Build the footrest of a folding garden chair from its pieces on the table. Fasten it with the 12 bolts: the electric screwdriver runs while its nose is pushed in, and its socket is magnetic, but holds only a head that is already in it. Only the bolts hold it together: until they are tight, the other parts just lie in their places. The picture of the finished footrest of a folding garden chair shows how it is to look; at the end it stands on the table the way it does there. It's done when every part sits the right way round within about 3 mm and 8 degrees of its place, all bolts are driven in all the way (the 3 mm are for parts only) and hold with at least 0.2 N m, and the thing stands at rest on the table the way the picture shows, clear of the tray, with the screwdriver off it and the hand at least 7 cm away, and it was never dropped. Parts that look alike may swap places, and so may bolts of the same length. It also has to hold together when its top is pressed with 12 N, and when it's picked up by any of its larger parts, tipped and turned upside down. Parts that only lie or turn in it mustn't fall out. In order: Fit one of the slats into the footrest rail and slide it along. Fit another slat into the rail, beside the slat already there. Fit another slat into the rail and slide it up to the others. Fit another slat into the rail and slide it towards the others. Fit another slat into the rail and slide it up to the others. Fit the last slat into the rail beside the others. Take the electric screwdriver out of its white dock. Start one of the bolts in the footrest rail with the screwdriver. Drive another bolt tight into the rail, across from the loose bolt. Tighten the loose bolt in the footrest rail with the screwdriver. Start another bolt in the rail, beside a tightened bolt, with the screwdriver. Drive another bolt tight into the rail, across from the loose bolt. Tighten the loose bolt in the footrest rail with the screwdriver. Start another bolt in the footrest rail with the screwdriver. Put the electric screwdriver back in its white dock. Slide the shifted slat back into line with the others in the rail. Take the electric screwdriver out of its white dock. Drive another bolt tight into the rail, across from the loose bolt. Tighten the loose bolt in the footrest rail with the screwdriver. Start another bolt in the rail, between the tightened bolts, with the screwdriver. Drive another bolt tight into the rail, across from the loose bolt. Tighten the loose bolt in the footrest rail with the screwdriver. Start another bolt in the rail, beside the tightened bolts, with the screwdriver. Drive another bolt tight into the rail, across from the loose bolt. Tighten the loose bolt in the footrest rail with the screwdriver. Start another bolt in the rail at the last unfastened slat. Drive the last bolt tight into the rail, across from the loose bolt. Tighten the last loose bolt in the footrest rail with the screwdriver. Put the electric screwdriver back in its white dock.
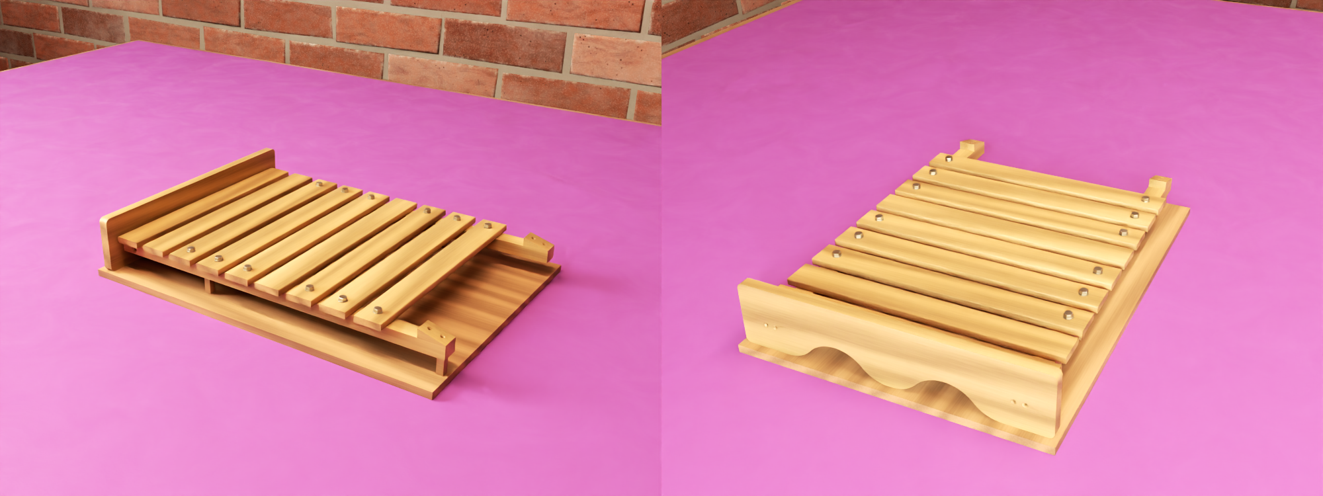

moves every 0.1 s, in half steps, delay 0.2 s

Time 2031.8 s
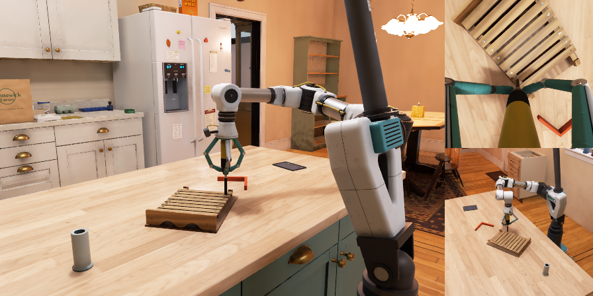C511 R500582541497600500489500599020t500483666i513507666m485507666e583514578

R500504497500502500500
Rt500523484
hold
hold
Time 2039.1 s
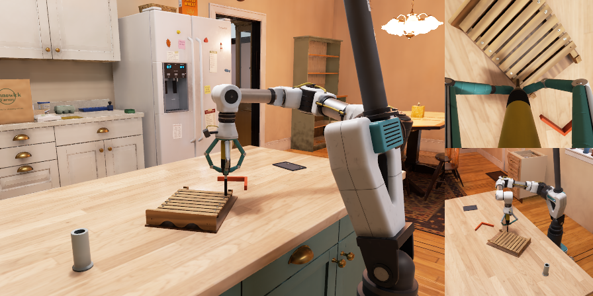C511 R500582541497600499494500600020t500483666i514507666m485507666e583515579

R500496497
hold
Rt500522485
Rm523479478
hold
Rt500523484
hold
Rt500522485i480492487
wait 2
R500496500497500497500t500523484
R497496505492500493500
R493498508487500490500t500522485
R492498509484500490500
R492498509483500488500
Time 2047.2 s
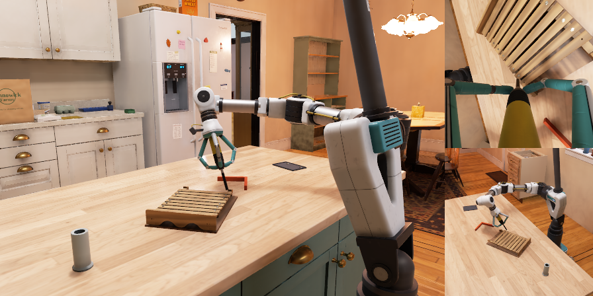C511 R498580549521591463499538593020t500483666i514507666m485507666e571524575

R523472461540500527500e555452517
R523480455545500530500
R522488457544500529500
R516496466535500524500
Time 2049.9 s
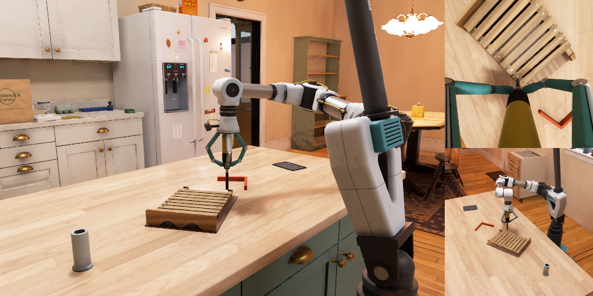C511 R501577542497600500494500600020t500483666i514507666m485507666e584512578

R510508502493502511500
R508510504490502513500
R509510505490502513500
R509508505490502516500
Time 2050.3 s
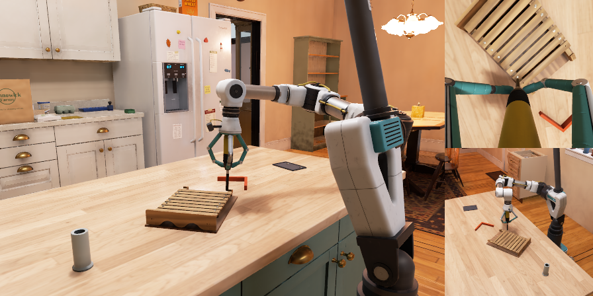C511 R502578542493600498495502600020t500483666i514507666m485507666e587514580

R510508502491502515500
R507506502492502512500
R504506499
R502506499
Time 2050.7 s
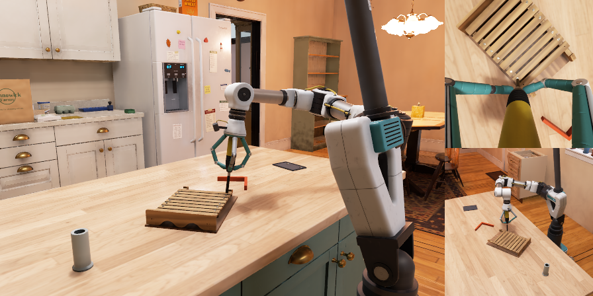C511 R503581543484598492495507600020t500483666i514507666m485507666e595518583

R500504497498500501500
hold
hold
hold
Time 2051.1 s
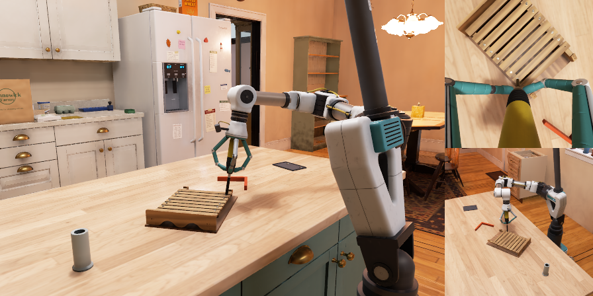C511 R503582543482598490495510599020t500483666i514507666m485507666e598520583

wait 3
R500496497
hold
R499498496
R498498494
R496498495
R496496495
R496496495502500499500m525480477
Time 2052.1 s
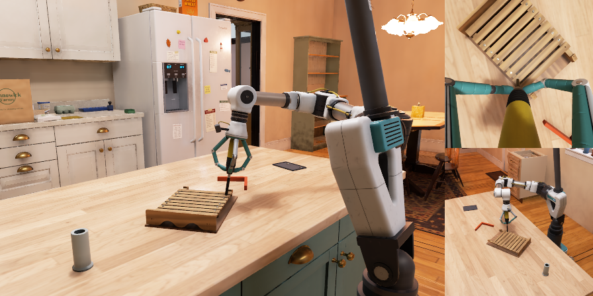C511 R502582543481598490495510599020t500482666i514507666m485507666e598520583

R494494492505500493500
R490494490508500488500m524480478
R486496489513500484500
R486496489513500481500
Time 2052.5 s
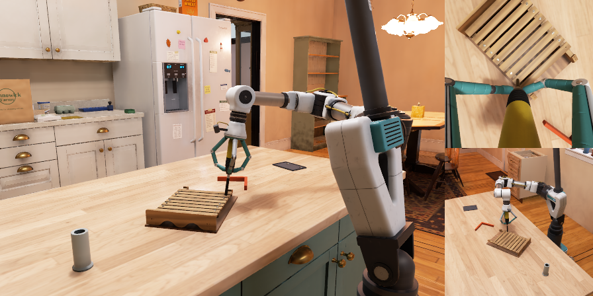C511 R502582543485598491496508600020t500483666i514507666m485507666e594519583

R487496487513500481500
R488496489512500483500
hold
R496498495t500523485
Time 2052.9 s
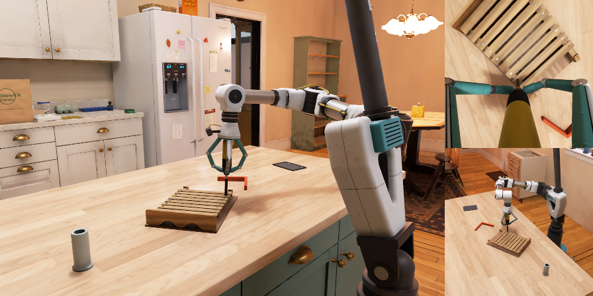C511 R500582541495600498496501600020t500483666i514507666m485507666e584516579

R500498497
Rt500522485
hold
Rm525480477
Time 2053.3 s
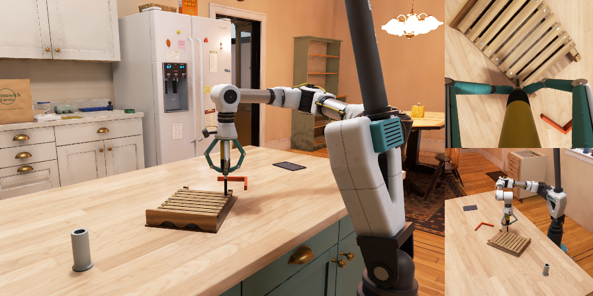C511 R500582541497600500496500600020t500483666i514507666m485507666e582515578

hold
Re489558506
Rm524480478
R499500498t500523484
R500502497t500523485
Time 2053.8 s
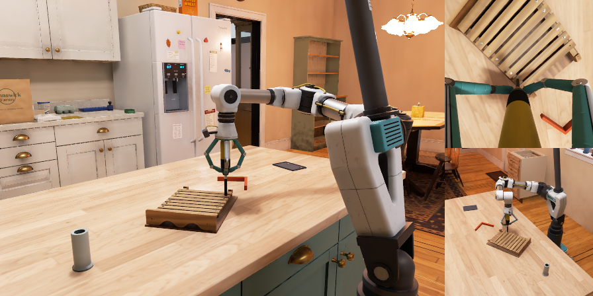C511 R500582541497600500496500600020t500483666i514507666m485507666e581521579

R500504497503502500500t500522486
Rt500522485i482490486
hold
hold
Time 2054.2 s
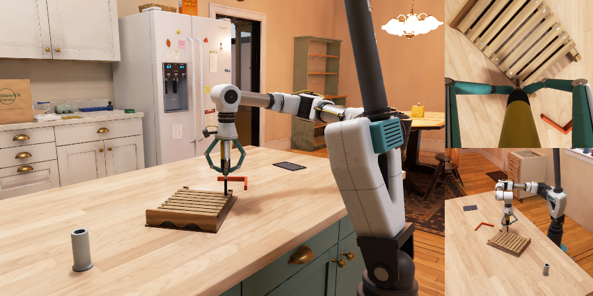C511 R500583541497600500496500600020t500483666i514507666m485507666e581522579

hold
R500504497
R500504497500502500500m525480478
hold
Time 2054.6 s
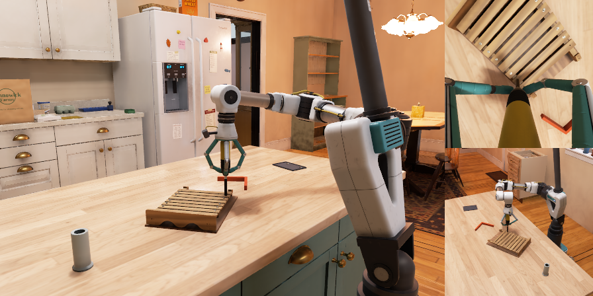C511 R500583541497600500497500600020t500483666i514507666m485507666e581522579

Rt500523485
R499496498500500500500i480492487m524478477
Ri480493487
Rt500522485m523479478
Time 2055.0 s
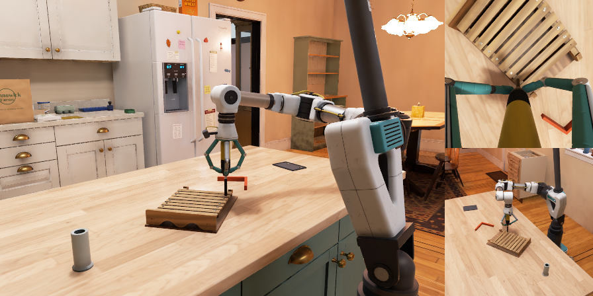C511 R500583541497600500497500600020t500483666i515506666m486508666e581523579

hold
R500500497t500523485
hold
hold
R500498497
R500496497
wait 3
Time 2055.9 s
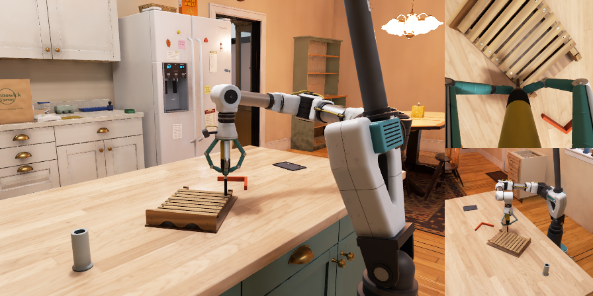C511 R500582541497600500497500600020t500483666i514507666m486508666e581522579

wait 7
Ri480492487
hold
hold
R500500497
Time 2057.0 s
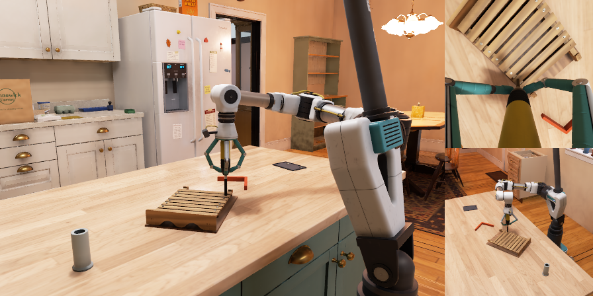C511 R500582541497600500497500600020t500483666i514507666m486508666e581522579

R500502497
R500504497
R499504498500502500500t500523484m523479478
R499504498
R499504498
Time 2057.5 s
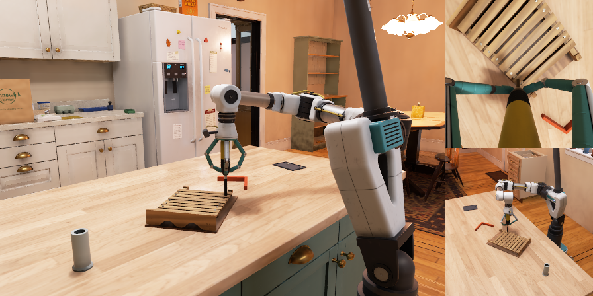C511 R500583541497600500497500600020t500483666i514507666m486508666e581522579

R500504497t500522485
R500504497502502499500m523479479
R500504497t500523485
Rt500523484m523479478
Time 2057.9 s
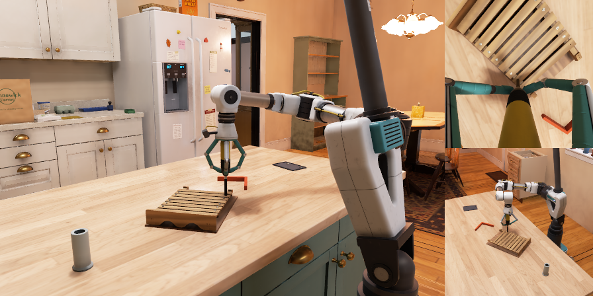C511 R500583541497600500498500600020t500483666i514507666m486508666e581523579

R500504497i480493487m523478478
R499496498500500500500m525477476
hold
Rm525480477
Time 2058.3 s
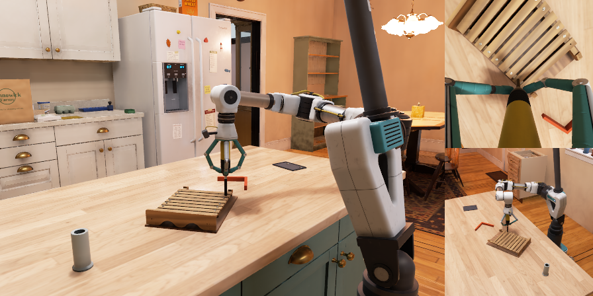C511 R500583541498600500498500600020t500483666i514507666m485506666e581522579

Rm524480478
Rm525480477
hold
Ri480492486
R500498497
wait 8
R500496497
hold
Rt500523485
hold
hold
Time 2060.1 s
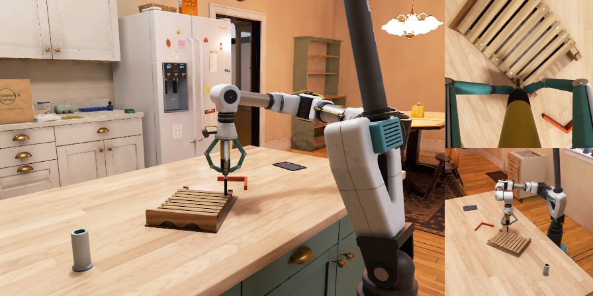C511 R500582541498600500498500600020t500483666i514507666m485506666e581522579

hold
Ri480491486
Rm526481477
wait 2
R502496496504500502500
R505496491509500505500
R507496487513500510500
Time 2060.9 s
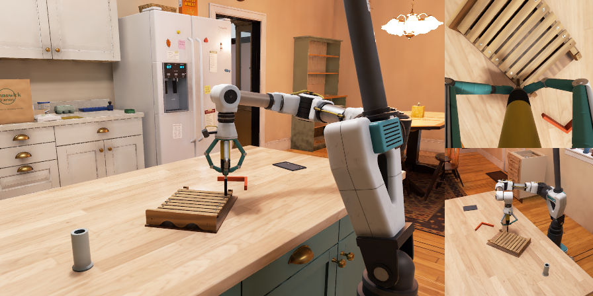C511 R500582541498600500498500600020t500483666i514507666m485507666e581522579

R507498484517500512500
R509498482517500512500t500522485
R507498484517500512500
R507498484516500510500
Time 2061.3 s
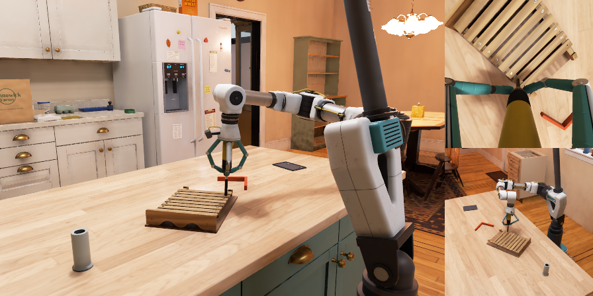C511 R501582540492599509498491600020t500483666i515507666m485507666e582520579

R507498484516500510500m525481478
R507498484517500512500
R510498484517500512500
R510500484517500512500m526481477
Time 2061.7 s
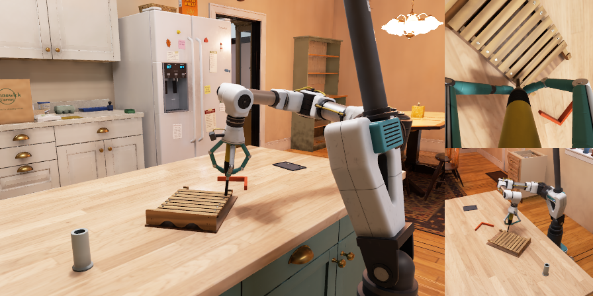C511 R502583538486597518499482598020t500483666i514507666m485506666e582518579

R507500484517500512500
R507500484517500512500
R507500484517500512500
R510502484517500512500m525482478
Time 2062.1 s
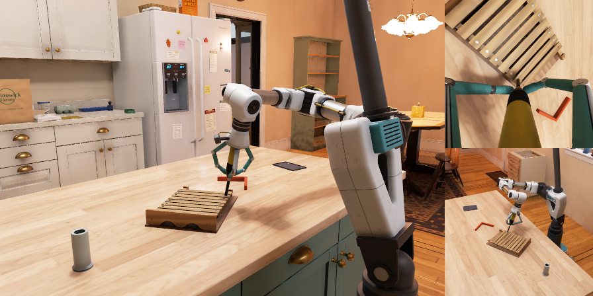C511 R503583537479594528501472596020t500483666i514507666m485506666e581516578

R510502484517500512500i479491485
R507500487513500510500m526482477
R504496489
R505490493
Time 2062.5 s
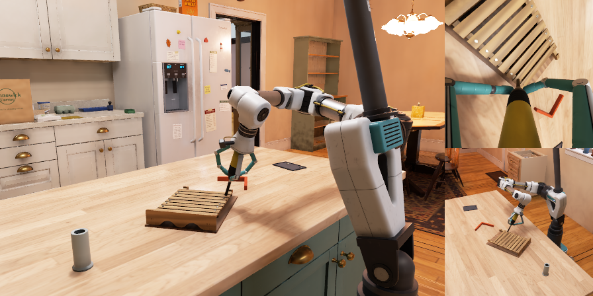C511 R504583535473589537503462593020t500483666i514507666m485506666e579515577

R507484497m526482478
R513478497m526482477
R517474499
R516478500
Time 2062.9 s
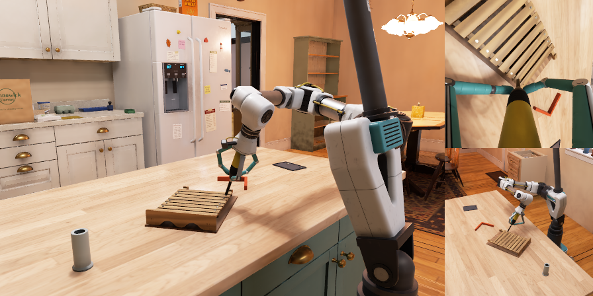C511 R505582535472588538504461592020t500483666i514507666m485506666e579514577

hold
R506492498500500497500
hold
hold
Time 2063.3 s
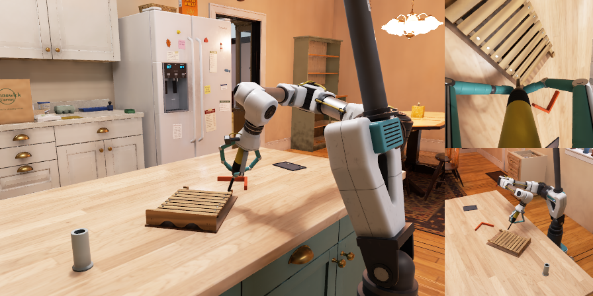C511 R507580535472588538503461592020t500483666i514507666m485506666e581513577

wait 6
Rm526483477
hold
hold
Ri479490485
hold
hold
Rm527483477
hold
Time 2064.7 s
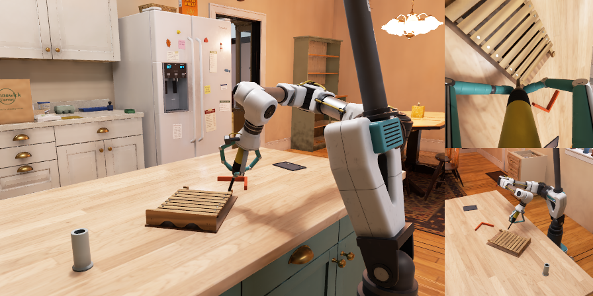C511 R507579535472588538503461592020t500483666i515507666m485506666e581512577

hold
hold
hold
hold
hold
hold
hold
hold
hold
Rt500521486
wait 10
Ri478491484
hold
hold
hold
hold
Rm527484478
hold
hold
Rm527483477
hold
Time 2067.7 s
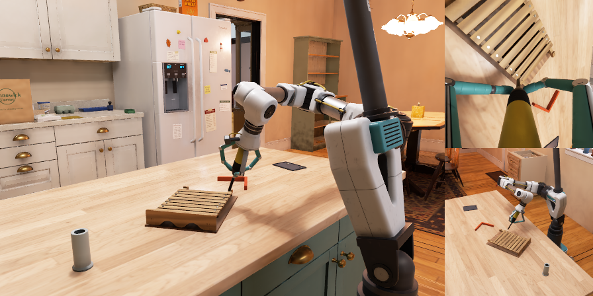C511 R507579535472588538503461592020t500483666i515507666m486507666e581512577

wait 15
R500494497
R500484497
R499472498
R500466497
R500468497
R500478497
hold
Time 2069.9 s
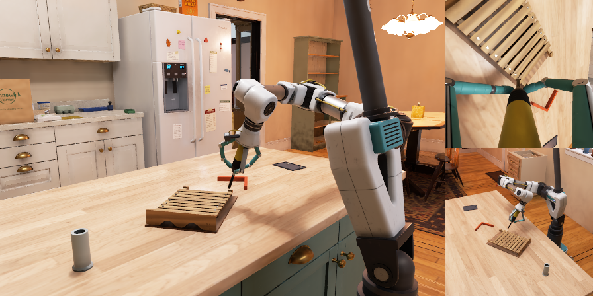C511 R507576536472588538503461592020t500483666i515507666m486507666e581511577

hold
hold
hold
Rm527484477
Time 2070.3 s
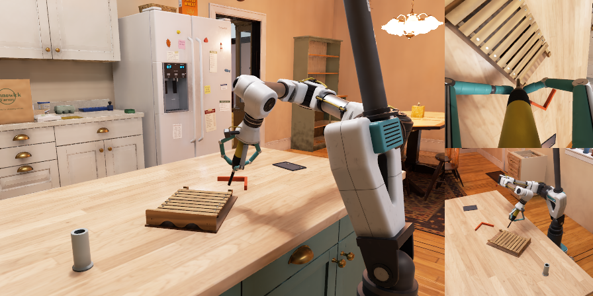C511 R507574536472588538503461592020t500483666i515507666m486507666e581510577

hold
B500495500
B500487499
B500477499
R509496505 B500468499
Rt500519487i476489483m529486476 B500459499
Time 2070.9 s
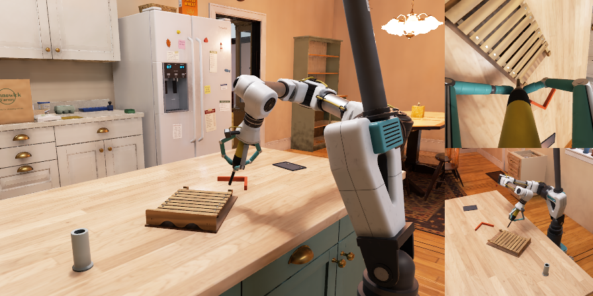C511 R509574538473588539503460592020t500484665i515508666m485505666e586510581

B499452498
R503496500498500501500 B499447498
Rm529487477 B500442498
Ri476488483 B500438498
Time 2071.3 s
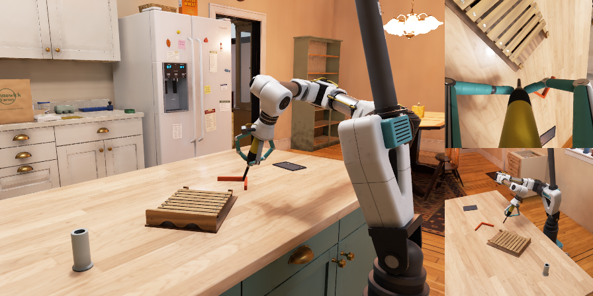C511 R526574555473588538504461592020t500484665i515508666m485505666e601510596

R496496493 B499434497
Ri476488482m530487476 B499431497
B500429497
Rt500519488m530488477 B500429497
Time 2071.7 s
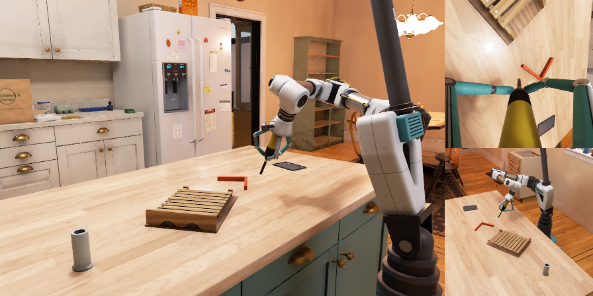C511 R542574572473588539505461592020t500484665i515508666m485505666e615510610

B499431497
B499435497
B500440498
Rm530488477 B500446498
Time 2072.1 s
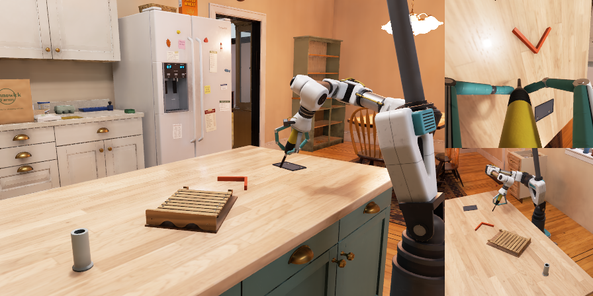C511 R568574598473588538506462592020t500484666i515508666m485505666e643510637

Ri476487482 B499452498
B499458498
Rm530489477 B500465499
Rt500518488i475487481 B500473499
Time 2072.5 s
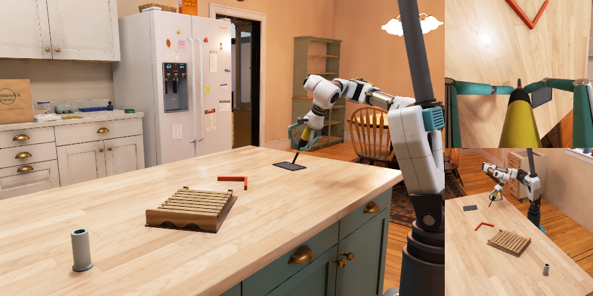C511 R582574612473588539506461592020t500484666i516508666m485505666e657510651

B500483499
B500493500
hold
hold
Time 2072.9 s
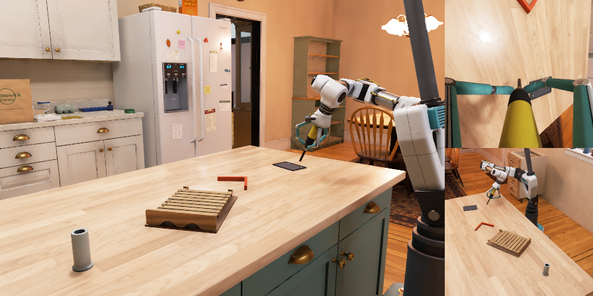C511 R589574620473588538507462592020t500484665i516508666m485505666e663510657

hold
Rm531489477
hold
Rt500518489m531490477
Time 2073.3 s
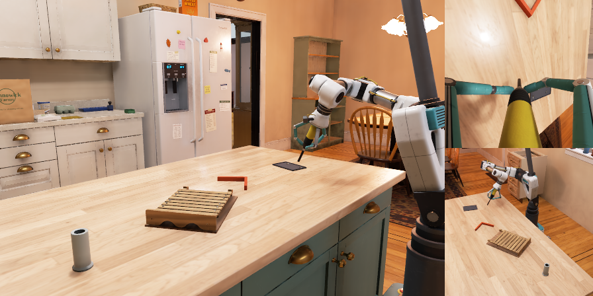C511 R586574617474588539506461592020t500484665i516508666m485505666e663510657

Rm530490477
hold
Ri474487480
hold
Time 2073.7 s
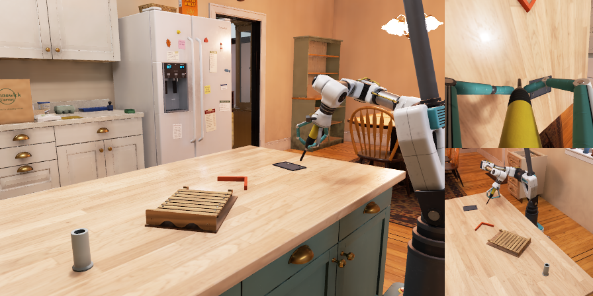C511 R589574620473588538507462592020t500484666i516508666m486506666e664510658

hold
Rt500517489
R508496503m531490477 B500500500
hold
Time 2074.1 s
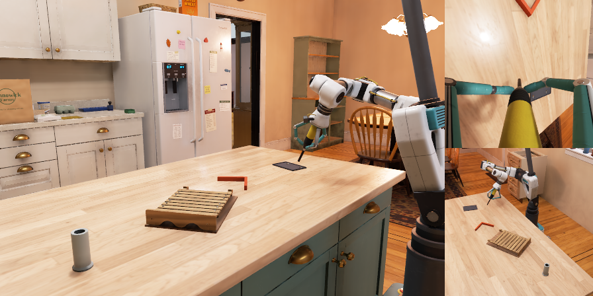C511 R587574617474588539506461592020t500484666i516508666m486506666e664510657

R500496497m531491477
hold
hold
hold
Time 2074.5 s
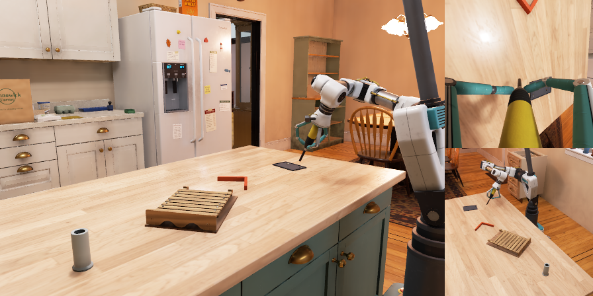C511 R588574619473588539506462592020t500484665i516508666m486507666e663510657

hold
hold
hold
hold
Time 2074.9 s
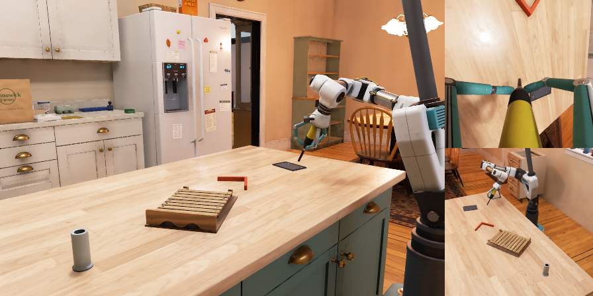C511 R587574618473588539506461592020t500484665i516508666m486507666e663510657

Ri473487479
hold
Rt500516490
Rm531491477
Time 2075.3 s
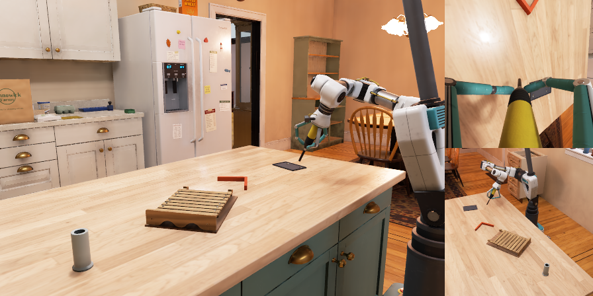C511 R588574618473588539506462592020t500484665i516508666m486507666e664510657

hold
hold
hold
hold
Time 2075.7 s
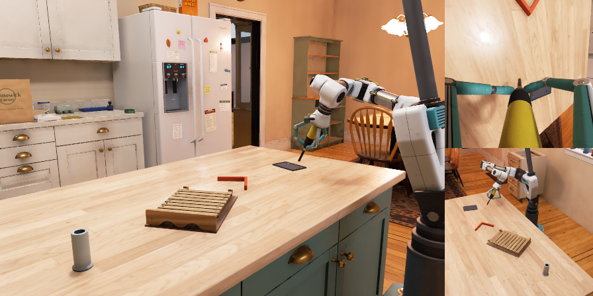C511 R587574618473588539506461592020t500484665i516508666m486507666e663510657

hold
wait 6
Rm531492477
Ri472486478
hold
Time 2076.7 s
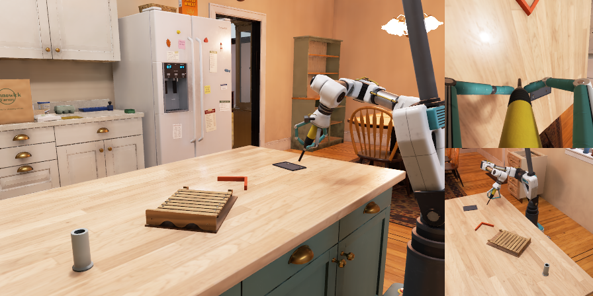C511 R588574618473588539506461592020t500484665i516508666m486507666e663510657

hold
Rt500515491i472487478
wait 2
R499490498498504501500
R498476504493514504500
R498460513487528506500
R500448524477544510500
